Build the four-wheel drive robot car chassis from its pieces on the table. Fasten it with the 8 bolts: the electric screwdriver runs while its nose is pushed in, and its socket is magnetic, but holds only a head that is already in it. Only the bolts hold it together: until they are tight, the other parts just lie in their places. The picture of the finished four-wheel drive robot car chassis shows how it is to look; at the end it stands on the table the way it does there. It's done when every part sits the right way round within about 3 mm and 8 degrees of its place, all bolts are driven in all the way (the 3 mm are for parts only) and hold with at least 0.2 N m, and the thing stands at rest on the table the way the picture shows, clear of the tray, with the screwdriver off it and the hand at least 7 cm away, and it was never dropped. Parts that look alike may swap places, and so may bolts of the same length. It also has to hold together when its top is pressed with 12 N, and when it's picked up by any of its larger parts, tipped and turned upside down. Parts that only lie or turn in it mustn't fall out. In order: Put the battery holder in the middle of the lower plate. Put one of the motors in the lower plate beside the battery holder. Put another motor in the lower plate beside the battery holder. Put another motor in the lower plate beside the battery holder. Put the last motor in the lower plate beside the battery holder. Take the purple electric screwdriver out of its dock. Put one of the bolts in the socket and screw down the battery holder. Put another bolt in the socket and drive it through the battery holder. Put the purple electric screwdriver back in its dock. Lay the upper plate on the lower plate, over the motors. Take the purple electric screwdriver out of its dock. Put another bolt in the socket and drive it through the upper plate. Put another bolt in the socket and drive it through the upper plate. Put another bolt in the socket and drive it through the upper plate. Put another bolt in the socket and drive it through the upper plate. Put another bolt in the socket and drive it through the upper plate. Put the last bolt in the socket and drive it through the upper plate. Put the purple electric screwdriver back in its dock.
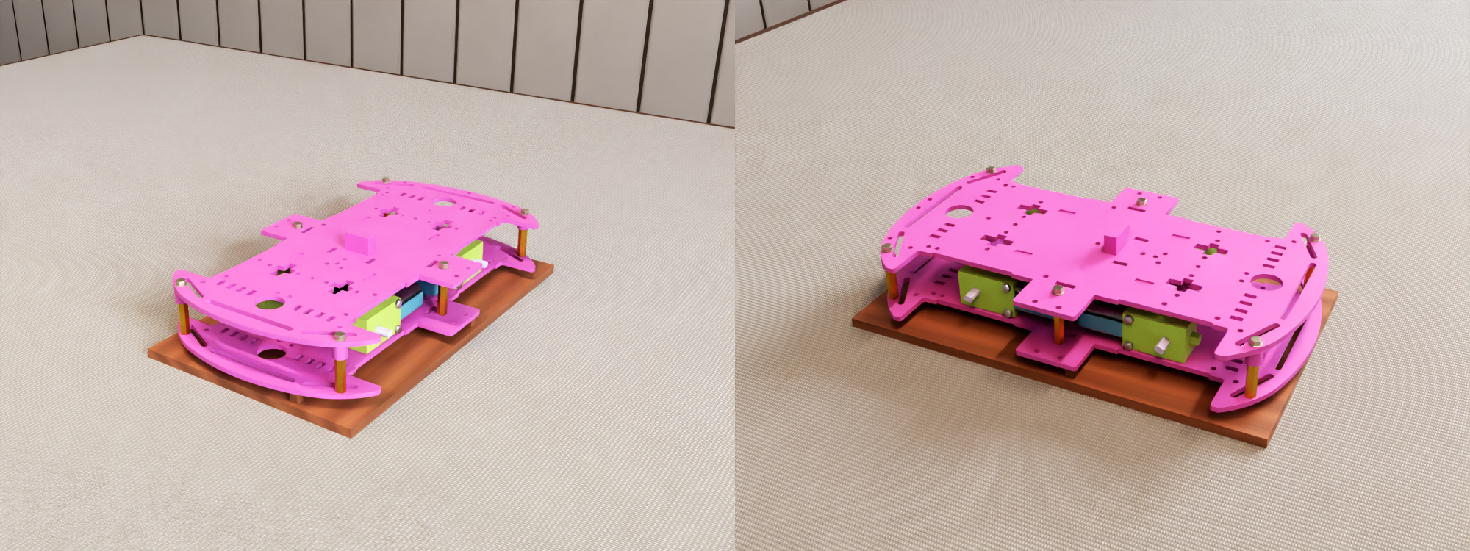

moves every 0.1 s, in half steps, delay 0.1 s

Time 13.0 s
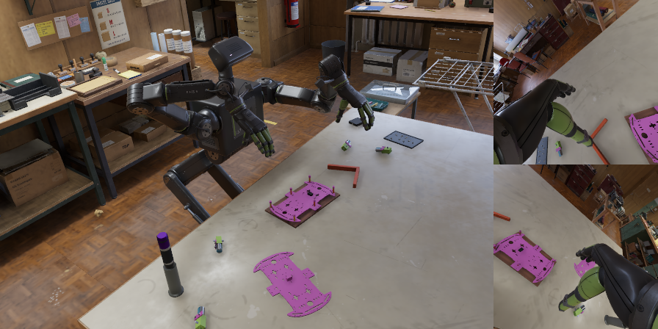C531 R496675572500600500577500436096t515488623i521606624m504606625r487607622l472604602e400630593 L583676603500600500423499564096t515512623i521394624m504394625r487393622l472396602e568681672

R499498503 L499498503
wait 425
R499494503 L499494503
R499482503e500486500 L499484503
R500468504e500470500 L499470503
R500456504e500456500 L500456504
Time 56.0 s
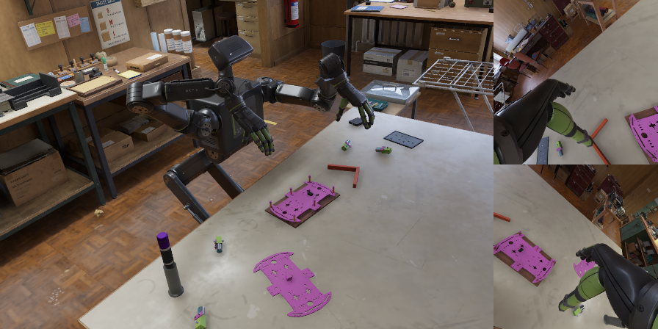C531 R496672572500600500577500436096t515488623i521606624m504606625r487607622l472604602e400629593 L583674603500600500423499564096t515512623i521394624m504394625r487393622l472396602e568680672

R499450503e499448498 L500448504
R499442503e499442498 L499440503e500442500
R499434503e500434496 L499436503e500436500
R499430503e498426494 L499432503e500434500
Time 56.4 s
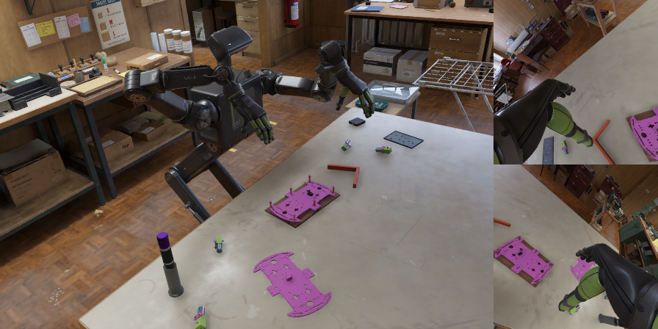C531 R496663572500600500577500436096t515488623i521606624m504606625r487607622l472604602e400619594 L583664603500600500423499564096t515512623i521394624m504394625r487393622l472396602e568669672

R499434503e498422489 L499434503e502436499
R499440503e495422484 L499440503e502442499
R499446503e495424482 L500444504e503448498
R498454504e493432478 L500454504e503458498
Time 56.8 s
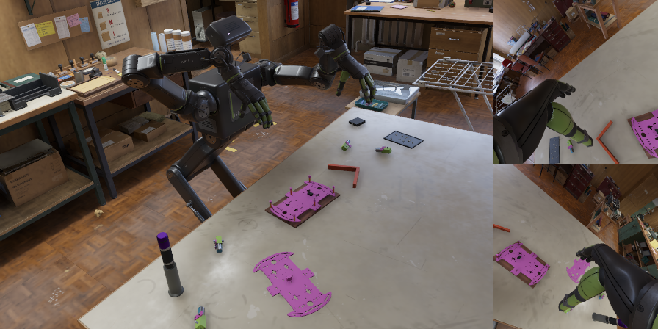C531 R496647572500600500577500436096t515488623i521606624m504606625r487607622l472604602e401607596 L583648603500600500423500564096t515512623i521394624m504394625r487393622l472396602e567655672

R498466504e493444478 L499468503
R500482504e494458480 L499482503
Re496474483
Le500506496
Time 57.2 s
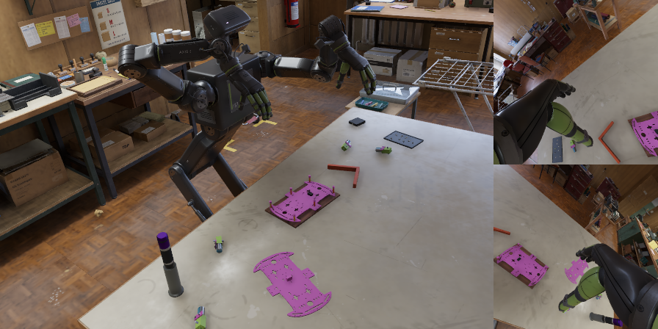C531 R496641572500600500577500436096t515488623i521606624m504606625r487607622l472604602e401598594 L583642603500600500423500564096t515512623i521394624m504394625r487393622l472396602e568647673

Re498500497
hold
R496496505
L498490504
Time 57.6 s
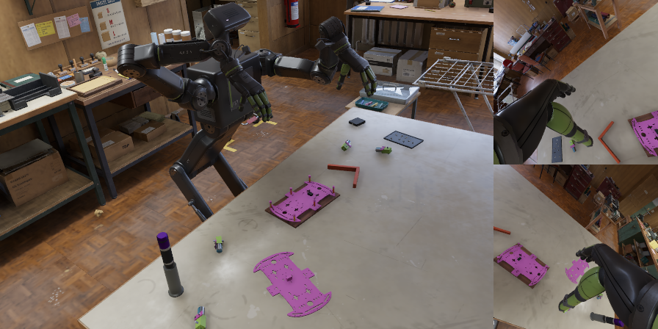C531 R496642572500600500577500436096t515488623i521606624m504606625r487607622l472604602e400597593 L583643603500600500423499564096t515512623i521394624m504394625r487393622l472396602e568649672

hold
hold
hold
hold
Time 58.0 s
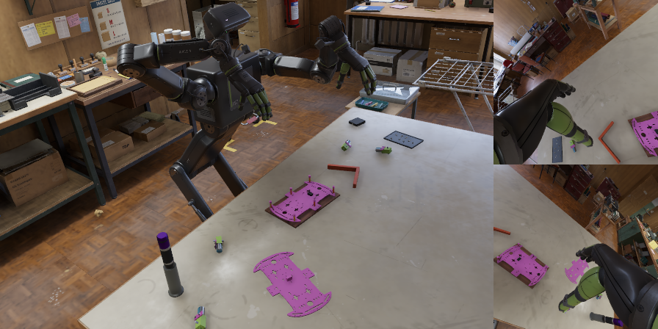C531 R496642572500600500577500436096t515488623i521606624m504606625r487607622l472604602e400597593 L583643603500600500423500564096t515512623i521394624m504394625r487393622l472396602e567648672

hold
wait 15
R498498501
R496500498
R491502489
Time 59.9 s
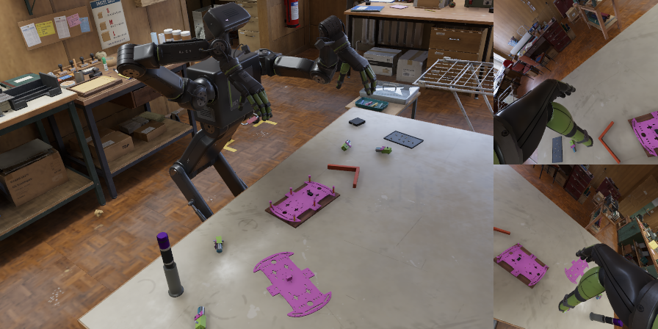C531 R496642572500600500577500436096t515488623i521606624m504606625r487607622l472604602e400597593 L583643603500600500423499564096t515512623i521394624m504394625r487393622l472396602e568648672

R484506482499500498500
R478512473e479536478
R474520467
R471528462499500498500e476556470
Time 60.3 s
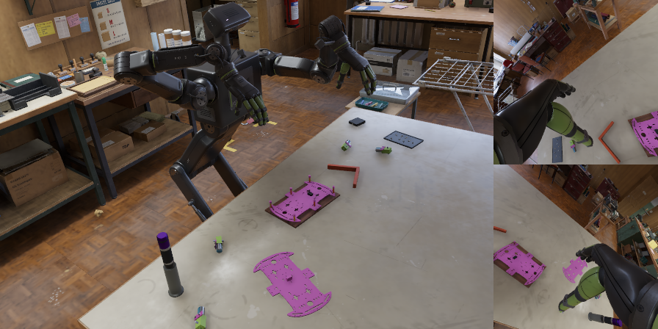C531 R492644567501600500577499436096t515488623i521606624m504606625r487607622l472604602e397602590 L583643603500600500423500564096t515512623i521394624m504394625r487393622l472396602e567648672

R470534460
R469544458e476574466
R470552460500498500500
R475562464e484594467
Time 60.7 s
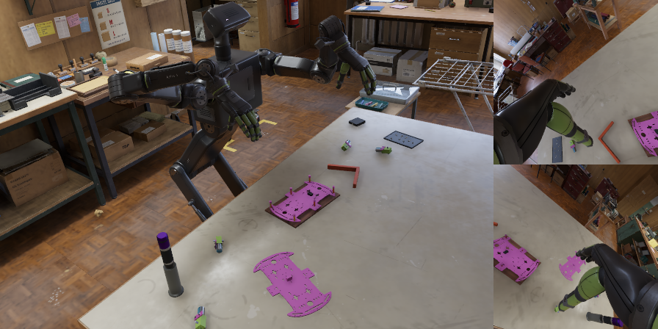C531 R485653557502600500577498436096t515488623i521606624m504606625r487607622l472604602e391616584 L583643603500600500423500564096t515512623i521394624m504394625r487393622l472396602e568648672

R480568468501496502500
R488576474501494502500e496604472
R496580483499492503500
R506584491499490503500e515612479
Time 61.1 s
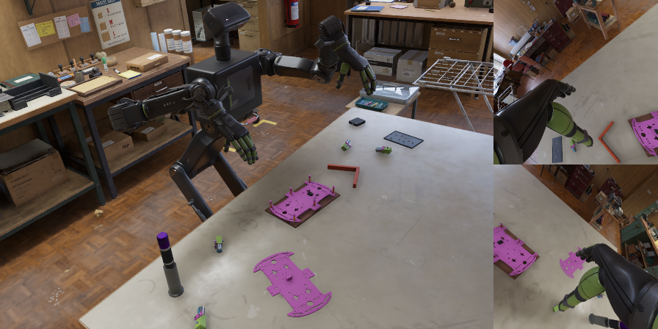C531 R482670550502600501579499439096t515488623i521606624m504606625r487607622l472604602e388638577 L583642603500600500423500564096t515512623i521394624m504394625r487393622l472396602e568648672

R514584500501488502500e522608486
R523580509501488502500e530606491
R530574517499488503500e539602494
R537568524498486501500e544596498
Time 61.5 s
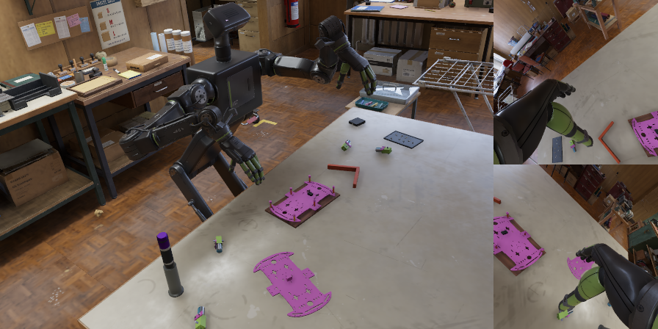C531 R486688550500600502585501447096t515488623i521606624m504606625r487607622l472604602e393663574 L583642603500600500423500564096t515512623i521394624m504394625r487393622l472396602e568648672

R543562530500486500500e547590503
R545554533500486500500e551580506
R545542533497486499500e549568509
R541538535497486499500e548562512
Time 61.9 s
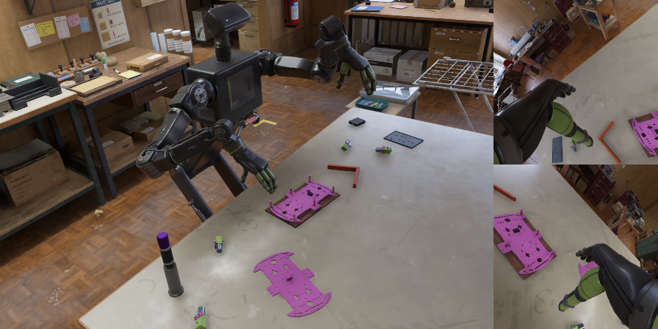C531 R495702556499600502590502456096t515488623i521606624m504606625r487607622l472604602e403682574 L583643603500600500423500564096t515512623i521394624m504394625r487393622l472396602e568648672

R538526533497488499500e544550513
R534520531497490499500e540540510
R529514527497492499500
R523508521499494498500e524522508
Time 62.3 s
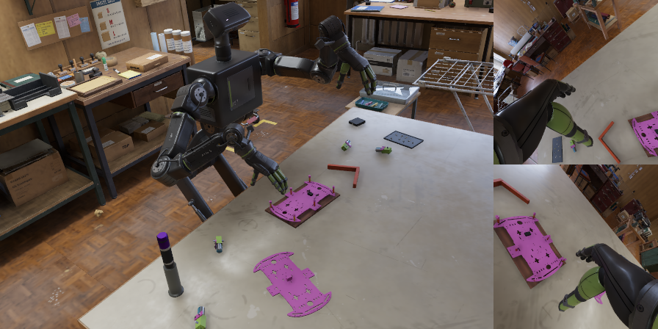C531 R503708562499600500593501464096t515488623i521606624m504606625r487607622l472604602e413693576 L583643603500600500423500564096t515512623i521394624m504394625r487393622l472396602e568648672

R513504513
R504502507
hold
hold
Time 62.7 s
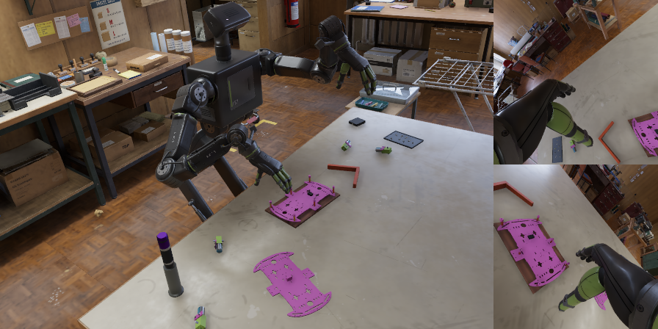C531 R506710564500600500594500466096t515488623i521606624m504606625r487607622l472604602e416696577 L583643603500600500423500564096t515512623i521394624m504394625r487393622l472396602e568648672

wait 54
Li499500500m500504500
Li498500500m500524497r500516501l500505502
Li496500500m501551480r500543492l502529507
Li495500500m502556456r502563465l506558492
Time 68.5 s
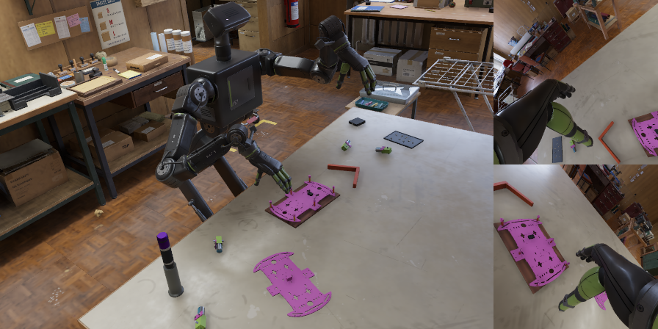C531 R506710564500600500594500466096t515488623i521606624m504606625r487607622l472604602e416696577 L583643603500600500423499564096t515512623i520394624m504408624r487402622l472399604e568648672

Lm502536456r503550448l507560464
Lm501514472r503524456l505535455
Lr501504478l501508466
Lm500501495l500499488
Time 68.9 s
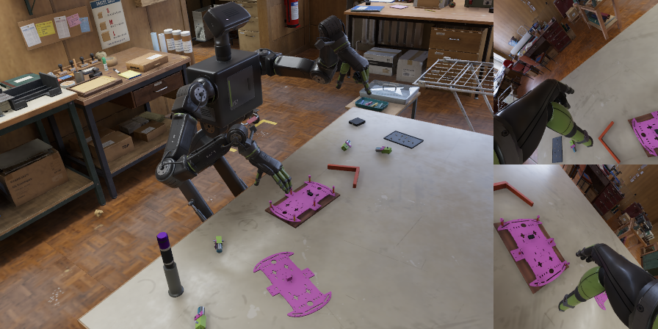C531 R506710564500600500594500466096t515488623i521606624m504606625r487607622l472604602e416696577 L583643603500600500423500564071t515512623i515396624m506455580r490460575l479462575e568648672

Lr500500496l501500495
Ll501500497
Ri499500500m500492500r500498500 Lr500500498l500500498
Ri497500500m500470494r500475500l501490505 Lr500500499l500500498
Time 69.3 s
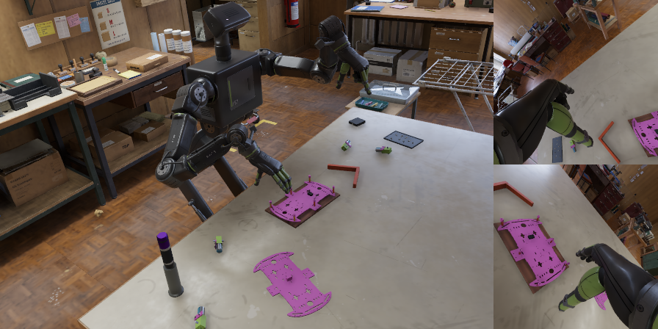C531 R506710564500600500594500466096t515488623i521606624m504606625r487607622l472604602e416696577 L583643603500600500423499564071t515512623i515396624m506456575r490460567l479461561e568648672

Ri495500500m501447474r501445484l504460505 Ll500500499
Ri495500500m502448453r502440459l507437484
Rm502468456r502460446l506447458
Rr501486460l503474456
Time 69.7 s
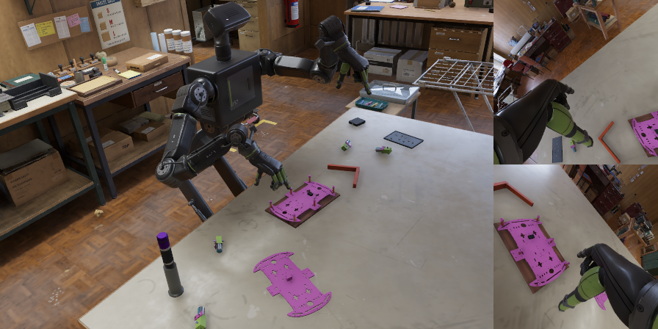C531 R506710564500600500594500466077t515488623i517605624m505554601r488554607l476565607e416696577 L583643603500600500423499564071t515512623i515396624m506456575r490460566l479461560e568648672

Rr501498482l501496471
hold
Rm500500499
Rr500500499l500500498 B498503500
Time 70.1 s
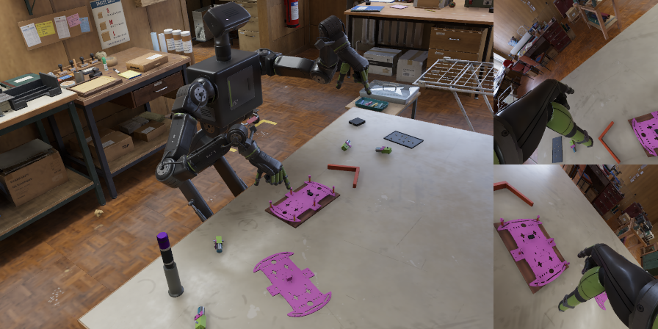C531 R506710564500600500594500466072t515488623i515605624m506544575r490540567l479539561e416696577 L583643603500600500423499564071t515512623i515396624m506456575r490460566l479461560e568648672

B490511500
B482521500
B478526500
B480523500
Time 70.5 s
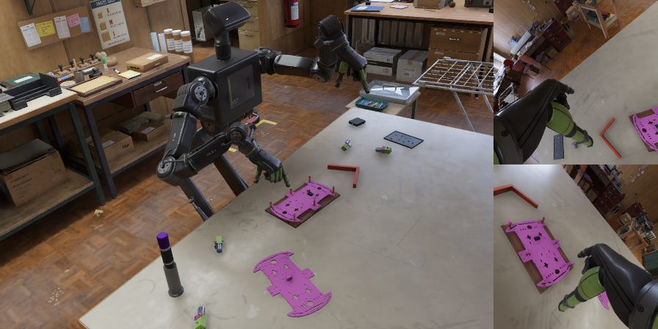C531 R506710571500600500594500466072t515488623i515605624m506544574r490540566l478539560e416696583 L583643610500600501423499564071t515512623i515396624m506456575r490460566l479461560e568648678

B489513500
hold
hold
hold
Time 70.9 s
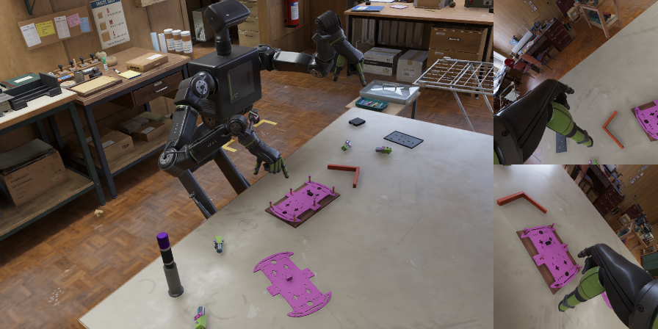C531 R506709579500600500594500466072t515488623i515605624m506544574r490540566l478539560e416697592 L583642618500600500423500564071t515512623i515396624m506456575r490460566l479461560e567648686

hold
hold
hold
hold
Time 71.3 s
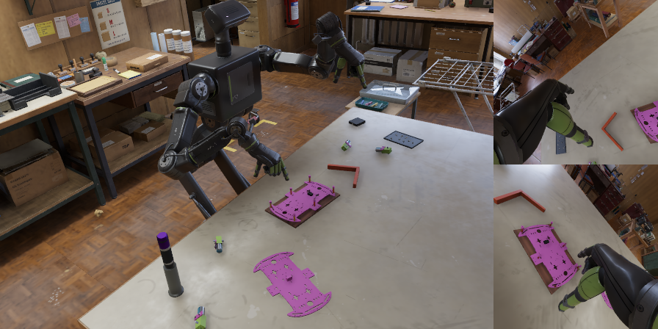C531 R506709578500600500594500466072t515488623i515605624m506544574r490540566l478539560e416696591 L583642617500600500423500564071t515512623i515396624m506456575r490460566l479461560e568648686

hold
hold
hold
hold
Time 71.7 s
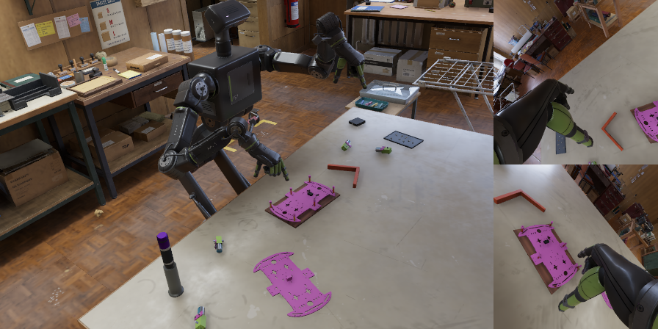C531 R506710578500600500594500466072t515488623i515605624m506544574r490540566l478539560e416696592 L583643617500600501423499564071t515512623i515396624m506456575r490460566l479461560e567648686

hold
hold
hold
hold
hold
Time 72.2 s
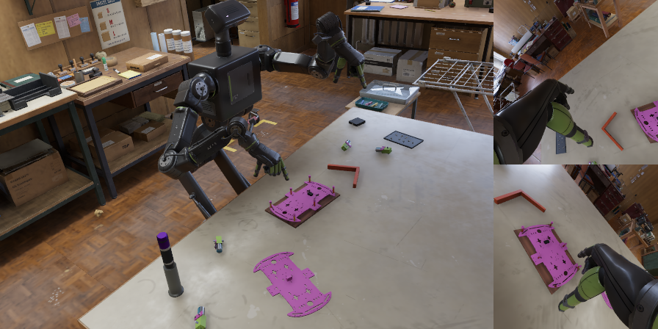C531 R506710578500600500594500466072t515488623i515605624m506544574r490540566l478539560e416696592 L583643617500600500423499564071t515512623i515396624m506456575r490460566l479461560e568648686

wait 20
L500498504
L504502510
L511508517t500499500e513506517
L524518530500502500500e529508538
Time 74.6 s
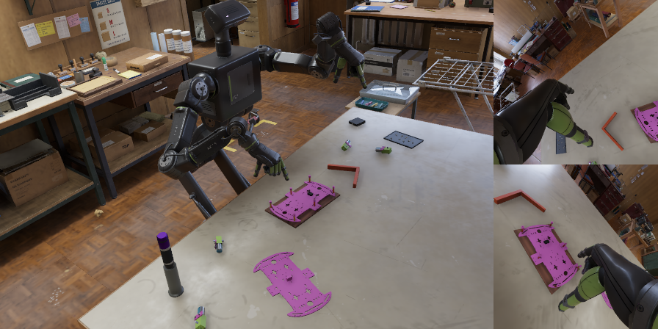C531 R506710578500600500594500466072t515488623i515605624m506544574r490540566l478539560e416696592 L583643617500600500423500564071t515512623i515396624m506456575r490460566l479461560e568649686

L538528545500504500500i499500500e542512559
L550538556498504501500t500499500i500499500e548514579
Re498498501 L557546563498506501500t500499501i500501500e549516592
L558552569500506500500
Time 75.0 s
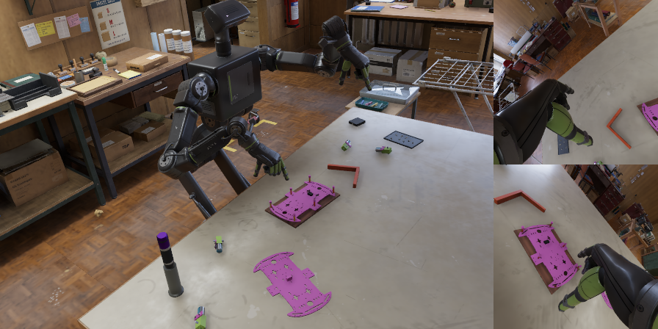C531 R506709578500600500594500466072t515488623i515605624m506544574r490540566l478539560e416695592 L591649626500600500425500566070t515511623i515397624m506456575r490460566l479461560e576651699

L558558572501504502500t500498501e528544582
Re502498499 L552546571498506501500
L548548569500506500500i500497499
L548546569499506498500t500499500
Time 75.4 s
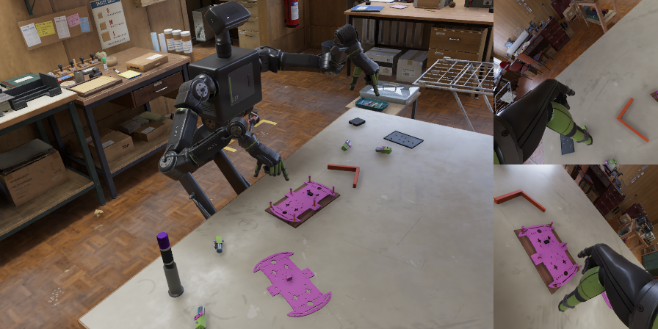C531 R506710578500600500594500466072t515488623i515605624m506544574r490540566l478539560e416697591 L604662641499600500427499569065t515509624i515402626m506456575r490460566l479461560e584659718

L552556571500504500500t500499500
L551550572498504501500t500494501i500502500m500500499r500499499
L546550575498506501500t500489503i500508502m500500497r500500497l500500497
L533550578500506500500t500482503i500514502
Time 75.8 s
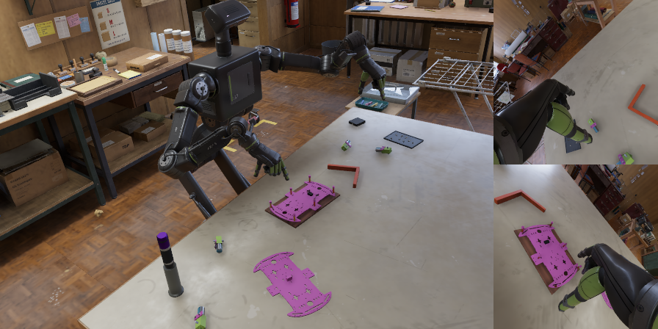C531 R506710578500600500594500466072t515488623i515605624m506544574r490540566l478539560e416696592 L614671653500600500430500571064t515508624i515402626m506456575r490460566l479461560e584667735

L524552582500506500500t500485502i500511501m500500497r500500497l501500497
L515554583500506500500t500481501i500516501m500500497r500500497l501499498
L508554583500506500500t501483499i501515499m500500497r500500497l501499498
L502552584500504500500t501491499i501509499m500500497r500500497l500500498
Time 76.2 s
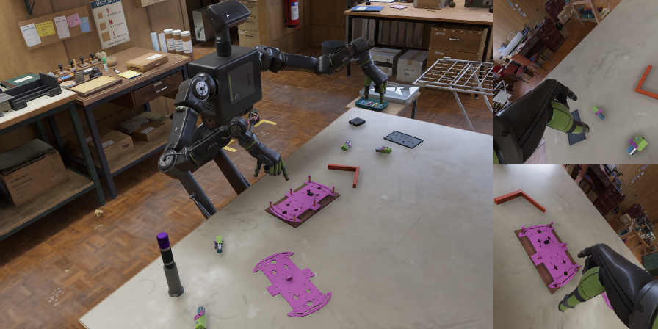C531 R506710578500600500594500466072t515488623i515605624m506544574r490540566l478539560e416696592 L621683671500600499433500575039t515491627i515417628m506456571r490460563l479461557e581673754

L498550589500504500500t499515498i499485498m500500502r500500504l500501504
L496550590500506500500t499521498i499478498m500500502r499499504
L496550588500506500500t499503499i499499499m500500505
L496550588500506500500t500496498i500506498m500500504r500500502
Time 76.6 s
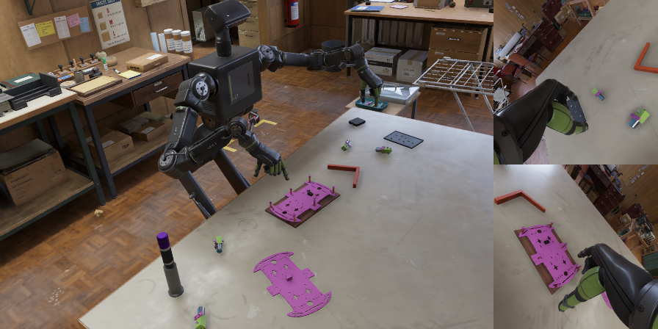C531 R506709578500600500594500466072t515488623i515605624m506544574r490540566l478539560e416696592 L622697692500600499437501578041t515491626i515414627m506456571r490460564l479461558e573672775

L496550588t500507499i500493499
L496550588498504501500i500486499r500500501
L495550586498506501500t500503500i500497500
L497548585500506500500t500504500i500497500
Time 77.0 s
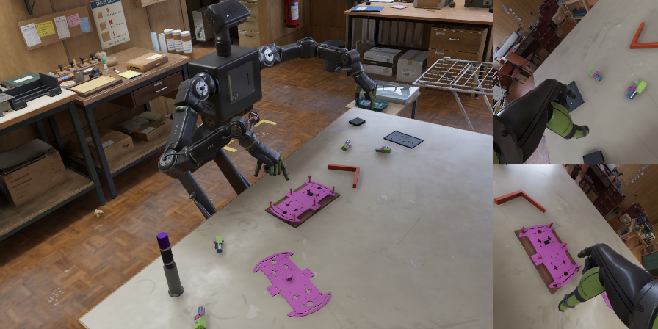C531 R506709579500600500594500466072t515488623i515605624m506544574r490540566l478539560e416696592 L622707709500600499439501579043t515493625i515413626m506456574r490460566l479461559e563657793

L498544579500506500500t500501500i500498500
L499546581500504500500i500496499
L500550585500504500500t500500499i500500499
L499550569500504500500t500494501i500505501m500500499
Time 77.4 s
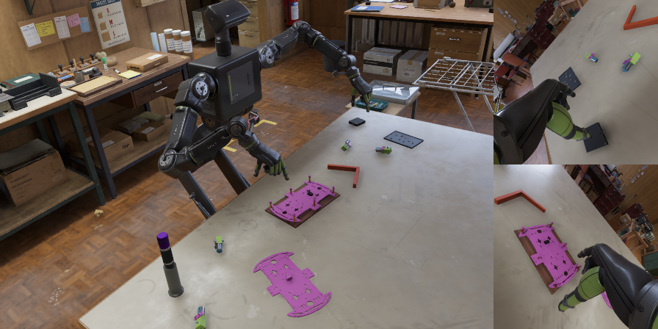C531 R506709578500600500594500466072t515488623i515605624m506544574r490540566l478539560e416696592 L621720730500600499443501582053t515499625i515407626m506456574r490460566l479461560e558640797

L497550547500504500500t501482500i501516501m500500497r500500497l500500498
L496552527t500501500i500499500m500501500r500500501l500500501
L499548510i500496499m500500501r500500501l500500501
L498538501l500500501
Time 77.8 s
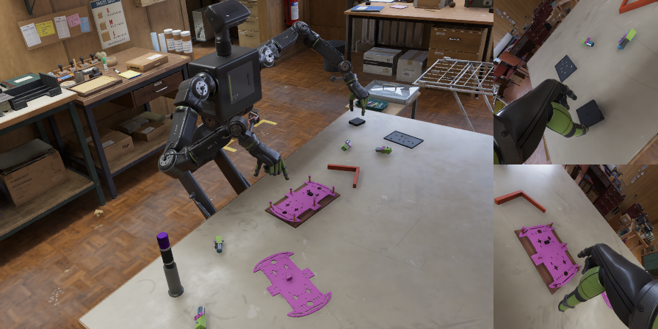C531 R506709579500600500594500466072t515488623i515605624m506544574r490540566l478539560e416696592 L621731742500600498445501584036t515488625i516417627m506456573r490460564l479461559e558642798

L496526500
L496512500i500499500
hold
hold
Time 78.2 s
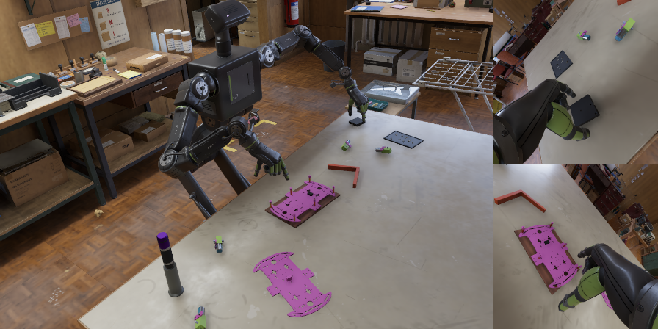C531 R506709579500600500594500466072t515488623i515605624m506544574r490540566l478539560e416696592 L621738742499600499445501584051t515499624i515408626m506456574r490460566l478461560e559646797

hold
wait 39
L497500499
L494504499499500498500
L492512498
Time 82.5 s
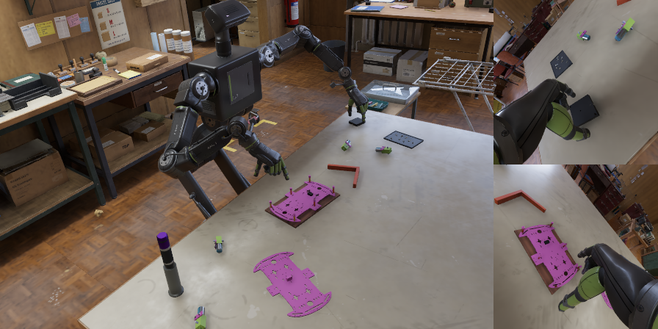C531 R506709579500600500594500466072t515488623i515605624m506544574r490540566l478539560e416696592 L621738742500600499445501584052t515499624i515408626m506456574r490460566l478461560e559646797

L492518498
L494520499502500499500
L497514499
L499508498
